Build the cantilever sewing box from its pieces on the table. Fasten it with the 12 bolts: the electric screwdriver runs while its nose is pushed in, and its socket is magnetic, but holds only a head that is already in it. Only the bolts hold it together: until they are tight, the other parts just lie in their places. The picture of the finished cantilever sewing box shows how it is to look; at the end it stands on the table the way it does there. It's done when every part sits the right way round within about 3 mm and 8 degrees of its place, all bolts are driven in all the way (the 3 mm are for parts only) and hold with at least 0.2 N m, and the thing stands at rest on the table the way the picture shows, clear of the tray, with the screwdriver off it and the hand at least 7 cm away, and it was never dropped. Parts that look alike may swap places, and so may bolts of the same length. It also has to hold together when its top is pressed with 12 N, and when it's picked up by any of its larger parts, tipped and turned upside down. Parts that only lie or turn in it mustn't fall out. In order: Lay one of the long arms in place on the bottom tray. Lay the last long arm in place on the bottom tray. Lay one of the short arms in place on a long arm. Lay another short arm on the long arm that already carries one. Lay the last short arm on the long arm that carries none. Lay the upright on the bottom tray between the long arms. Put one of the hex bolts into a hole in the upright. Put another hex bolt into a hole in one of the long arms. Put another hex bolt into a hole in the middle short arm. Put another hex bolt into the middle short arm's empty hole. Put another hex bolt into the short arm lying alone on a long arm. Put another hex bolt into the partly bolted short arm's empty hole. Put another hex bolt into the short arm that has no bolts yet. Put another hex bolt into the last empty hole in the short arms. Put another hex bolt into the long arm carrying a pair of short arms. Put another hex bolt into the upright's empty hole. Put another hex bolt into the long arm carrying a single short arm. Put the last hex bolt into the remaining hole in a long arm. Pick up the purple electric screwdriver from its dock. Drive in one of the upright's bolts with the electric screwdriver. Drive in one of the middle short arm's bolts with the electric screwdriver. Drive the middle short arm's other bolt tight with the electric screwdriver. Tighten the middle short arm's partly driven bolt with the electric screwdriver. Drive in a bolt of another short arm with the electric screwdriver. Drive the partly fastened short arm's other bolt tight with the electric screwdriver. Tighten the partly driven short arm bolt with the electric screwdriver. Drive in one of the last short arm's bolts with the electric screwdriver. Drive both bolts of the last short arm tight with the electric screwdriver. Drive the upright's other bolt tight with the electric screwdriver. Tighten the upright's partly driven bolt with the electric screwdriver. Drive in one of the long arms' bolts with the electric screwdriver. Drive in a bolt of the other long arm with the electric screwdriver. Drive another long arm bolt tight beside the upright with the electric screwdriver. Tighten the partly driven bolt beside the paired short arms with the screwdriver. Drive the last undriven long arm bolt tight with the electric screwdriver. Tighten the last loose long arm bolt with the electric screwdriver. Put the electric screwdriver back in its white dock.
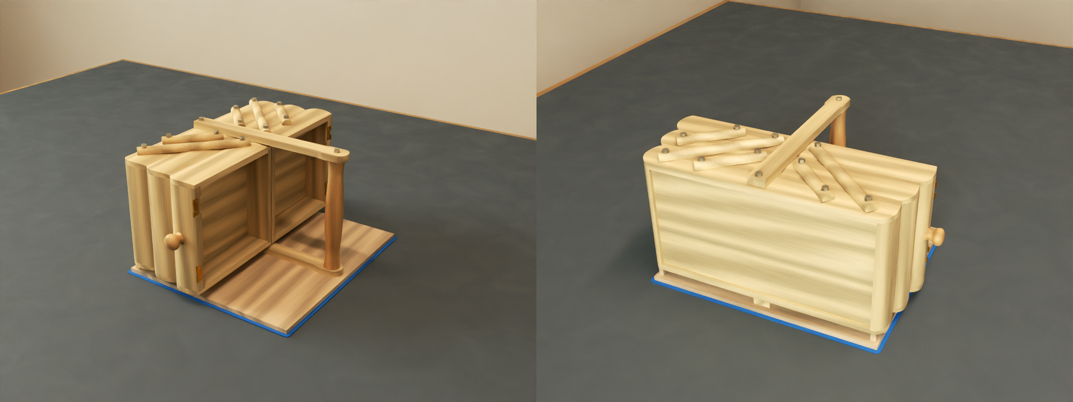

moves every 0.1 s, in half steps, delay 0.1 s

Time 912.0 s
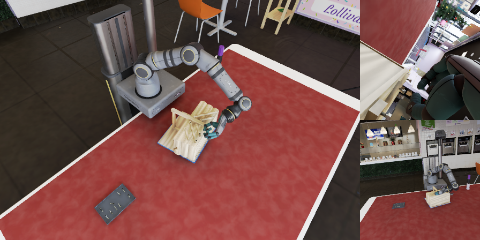C552 R533690384407536504496500400002t515528591i515550592m505536562e520636450

R415482451506508423500
R402500444505514417500
R394516436504522415500
R391524431499526418500
R387530430496530421500
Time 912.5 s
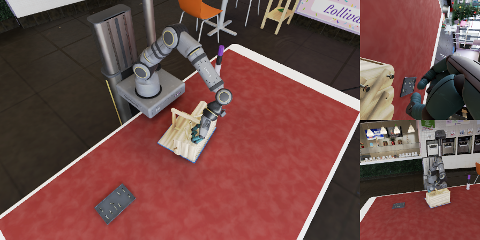C552 R517688374439578512491508401002t515528591i515550592m505536562e500614448

R389536431493530424500
R391542433490532428500
R392548435487532433500
R392552435485534441500
R390554435483534449500
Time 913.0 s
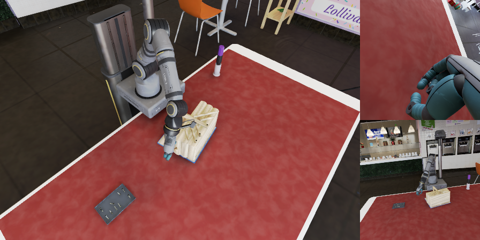C552 R494698359496599515473513405002t515528591i515550592m505536562e483608443

R392556433483536459500
R394556434485536470500
R400560437490536481500
R406564439496536491500
R411570442499538498500
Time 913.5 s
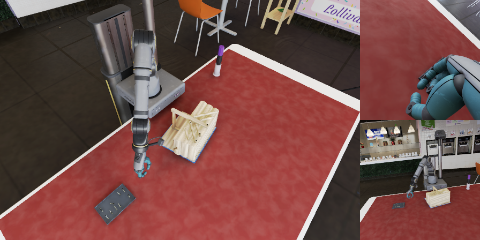C552 R471710344528596500452514414002t515528591i515550592m505536562e472613429

R418572446500536500500
R431570453500534502500
R447564463500528502500
R469554474500518502500
R485544486500510502500
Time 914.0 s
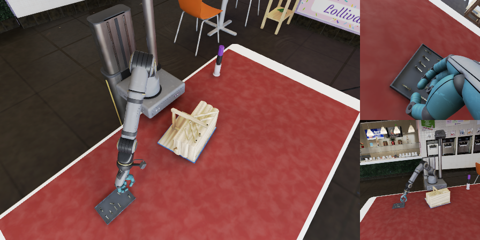C552 R453725332528596492430515430002t515528591i515550592m505536562e471626414

R495526495
R500512498
R502502500500500500500
hold
hold
